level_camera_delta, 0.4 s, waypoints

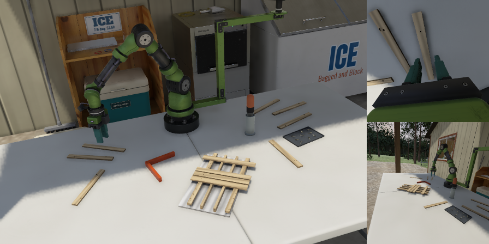R -419 807 1354, 0 100 0, 32 0 95, 35. Camera 1622, -4 49 87, 100 8 0

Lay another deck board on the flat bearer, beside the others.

R497544495
